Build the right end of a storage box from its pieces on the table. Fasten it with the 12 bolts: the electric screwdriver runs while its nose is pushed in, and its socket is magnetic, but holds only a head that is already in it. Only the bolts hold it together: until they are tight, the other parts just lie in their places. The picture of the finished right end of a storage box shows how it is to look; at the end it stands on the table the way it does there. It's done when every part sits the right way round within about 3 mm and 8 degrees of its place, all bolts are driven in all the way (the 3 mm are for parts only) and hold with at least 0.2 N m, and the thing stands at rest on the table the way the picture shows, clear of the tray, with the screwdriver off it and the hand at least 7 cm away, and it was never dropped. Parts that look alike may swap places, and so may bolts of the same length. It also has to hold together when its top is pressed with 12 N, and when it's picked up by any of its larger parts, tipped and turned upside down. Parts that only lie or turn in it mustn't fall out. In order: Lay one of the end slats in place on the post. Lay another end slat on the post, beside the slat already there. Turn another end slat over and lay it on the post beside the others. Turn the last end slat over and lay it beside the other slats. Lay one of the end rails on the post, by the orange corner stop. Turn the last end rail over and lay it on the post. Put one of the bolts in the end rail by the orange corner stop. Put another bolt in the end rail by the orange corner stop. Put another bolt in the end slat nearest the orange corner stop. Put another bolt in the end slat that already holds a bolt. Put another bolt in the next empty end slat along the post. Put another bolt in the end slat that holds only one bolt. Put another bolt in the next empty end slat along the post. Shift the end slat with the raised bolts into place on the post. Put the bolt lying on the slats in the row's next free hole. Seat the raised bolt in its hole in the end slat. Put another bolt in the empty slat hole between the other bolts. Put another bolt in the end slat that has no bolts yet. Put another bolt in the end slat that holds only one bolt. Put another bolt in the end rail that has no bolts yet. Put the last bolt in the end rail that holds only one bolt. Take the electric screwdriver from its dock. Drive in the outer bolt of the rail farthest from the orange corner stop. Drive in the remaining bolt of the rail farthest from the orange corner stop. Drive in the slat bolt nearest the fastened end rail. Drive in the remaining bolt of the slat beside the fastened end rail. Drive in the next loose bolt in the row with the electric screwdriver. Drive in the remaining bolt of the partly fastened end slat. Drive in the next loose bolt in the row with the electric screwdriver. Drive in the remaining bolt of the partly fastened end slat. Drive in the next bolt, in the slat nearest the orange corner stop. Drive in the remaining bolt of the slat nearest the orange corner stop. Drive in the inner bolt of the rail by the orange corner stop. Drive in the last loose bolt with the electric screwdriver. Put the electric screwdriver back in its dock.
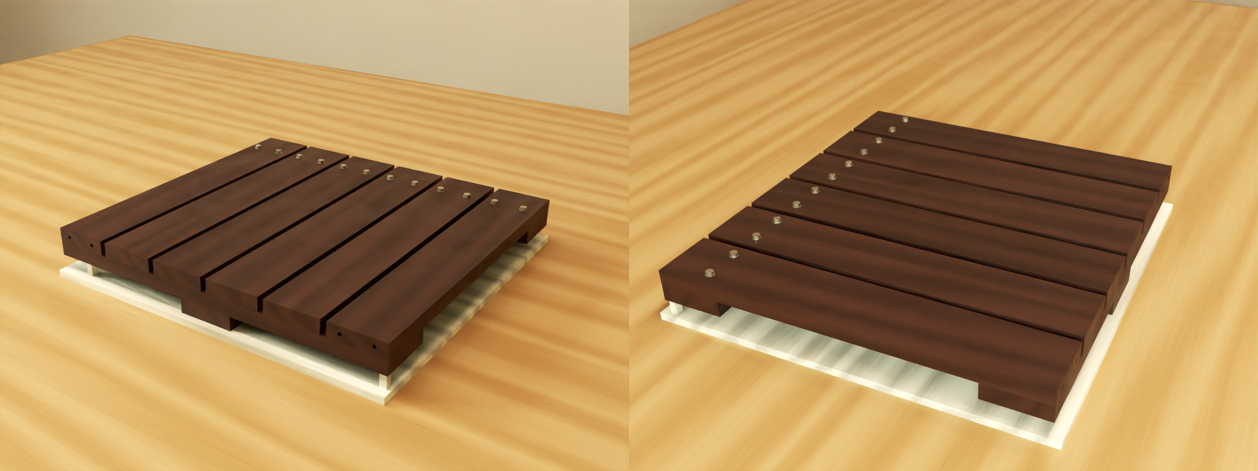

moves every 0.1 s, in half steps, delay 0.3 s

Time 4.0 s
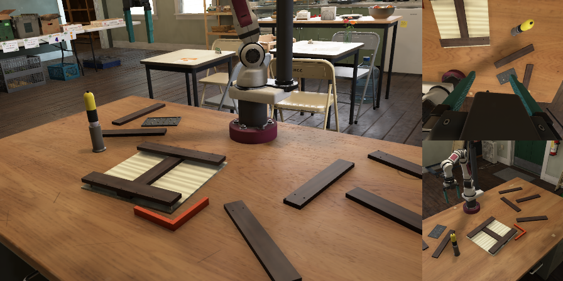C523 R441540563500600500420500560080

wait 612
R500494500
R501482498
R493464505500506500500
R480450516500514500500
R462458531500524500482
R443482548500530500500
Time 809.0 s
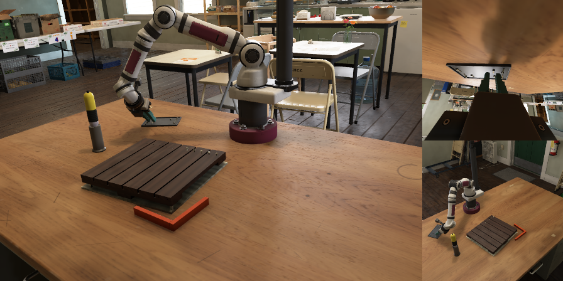C523 R431623610517571569403500524013

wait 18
R496504503498502499500
R496506503
R499508502499502502500
R500508500
R500508500500500500500
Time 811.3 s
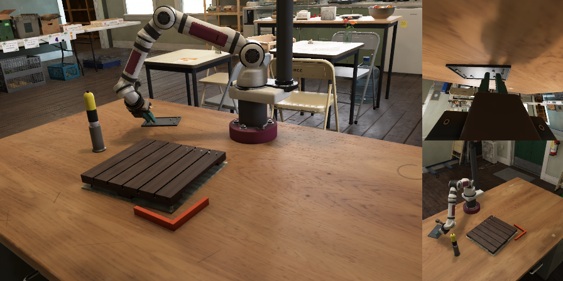C523 R431624610518571568403500525013

R500506500
hold
hold
R500502500500500500487
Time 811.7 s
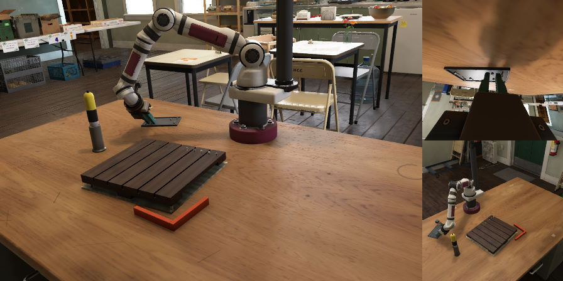C523 R431626610518571568403500526013

hold
hold
hold
hold
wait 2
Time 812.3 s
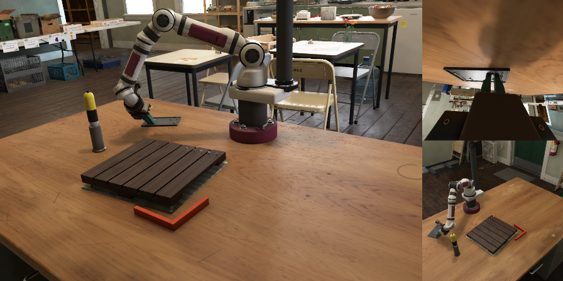C523 R431626610518571568403500526006

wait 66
R503492499497502501500
R504480497496504500500
R502462488489512503500
R501450473484522505500
R503446458479528509500
R504448447477532508500
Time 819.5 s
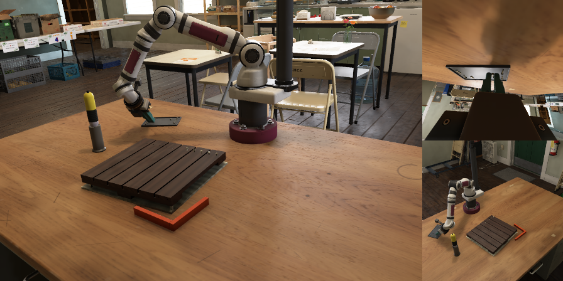C523 R431622609520574565404500529006

R504450443476532510500
R503450442477532512500
R505454438479532513500
R507458435479532513500
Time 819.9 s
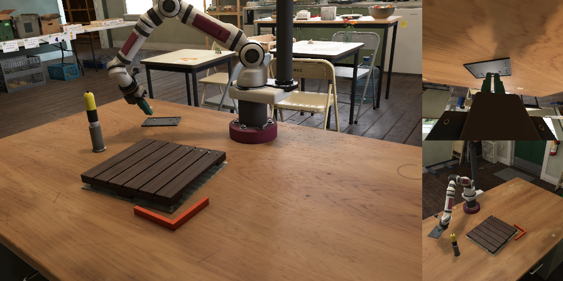C523 R432611599526584548412499548006

R513466432478532515500
R516472431480532516500
R518478430481532517500
R518484430481532517500
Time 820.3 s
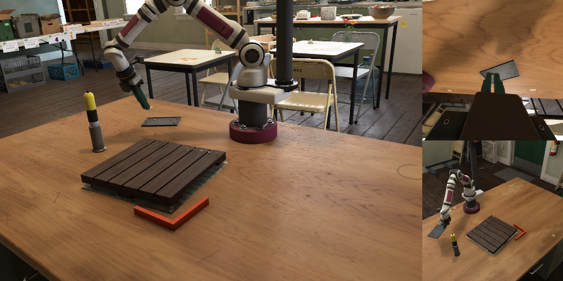C523 R433602586525592530425499566006

R519488428482532520500
R520488427482532520500
R522490428484532521500
R524494429487532520500
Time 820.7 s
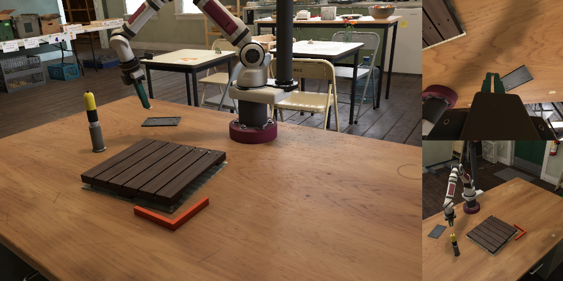C523 R436598572517598514441499581006

R526498430488532521500
R528498429489532524500
R528498429489532524500
R527500431490530522500
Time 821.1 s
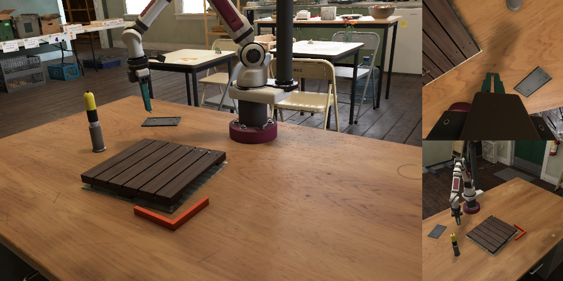C523 R441597557503600503461498592006

R526502437493528521500
R525502443495526520500
R523502451496522519500
R519504458496520516500
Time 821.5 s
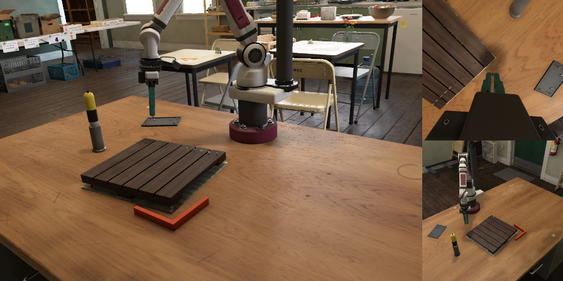C523 R446597544486599499482498598006

R516504463497518514500
R517504466498516512500
R518504469498514512500
R517504470499514511500
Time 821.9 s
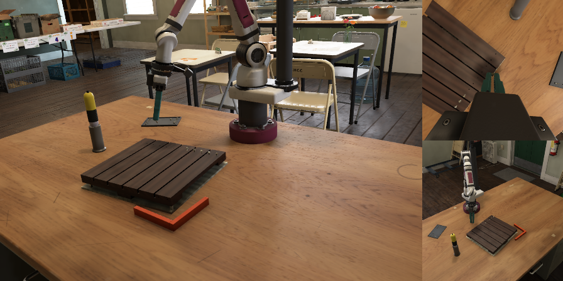C523 R450597535474597501497499600006

R517506473499514511500
R518508476500514512500
R520508477500516512500
R521510475500518512500
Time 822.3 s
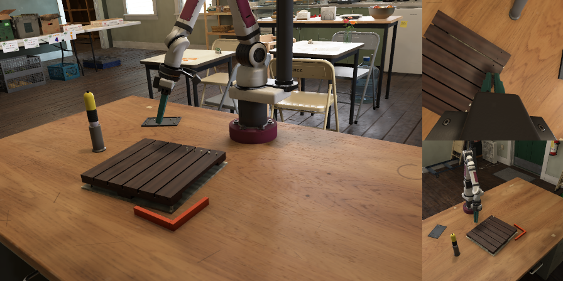C523 R454598529466594503508499600006

R525514475502520513500
R528520474503520515500
R536524477504524518500
R541528480504526521500
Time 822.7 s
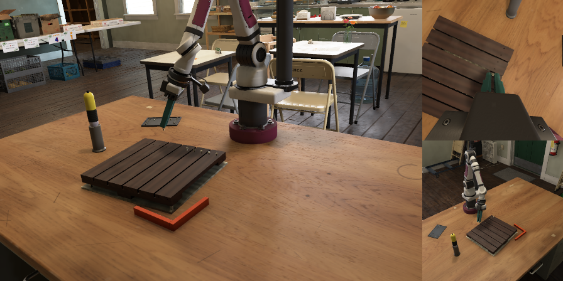C523 R458600524458590510520498598006

R544532483506528522500
R540538486505526519500
R528538491505520512500
R511534497502512505500
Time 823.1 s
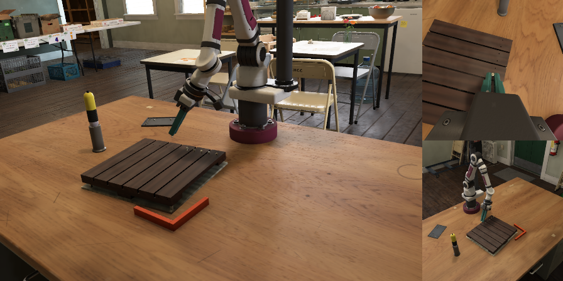C523 R466605520448582522537499593006

R502522501
R499510502500500500500
hold
hold
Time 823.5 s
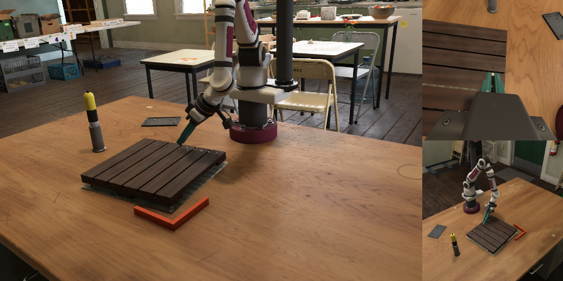C523 R470612519445578529546499589006

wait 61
R501504498
R501506498
R500506500
R500504500
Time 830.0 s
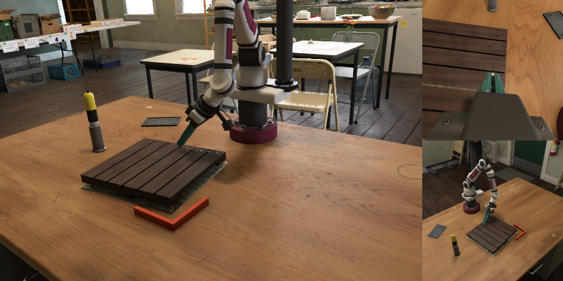C523 R470613519445578529545499589006

R498504499
R496504500
R496504503
hold
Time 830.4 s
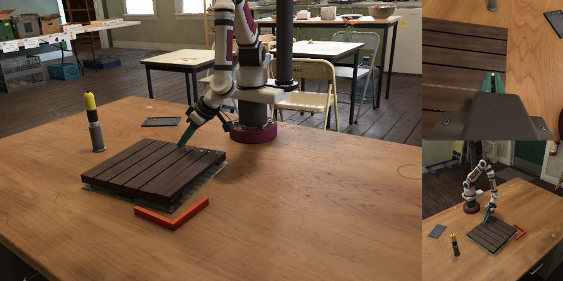C523 R470613518445578529546499589006

R501500503
hold
R502500501
hold
